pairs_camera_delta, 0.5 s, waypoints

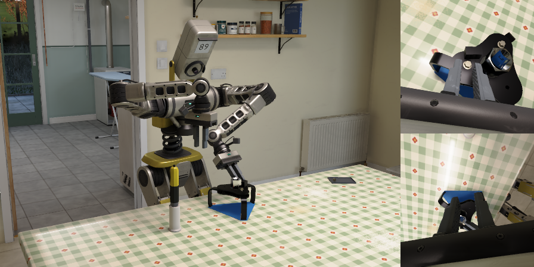R 2 38 1639, -1 97 23, -84 -13 52, 24. L 158 185 1828, 48 80 -37, -73 14 -66, 19. Base. Camera 703, 0 -97 -23

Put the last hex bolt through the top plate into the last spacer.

L: position x=-4 y=-74 z=-12 rotation rx=+0.0 ry=+0.0 rz=+0.0 | base forward=+0 left=+0 turn_left=+0.0
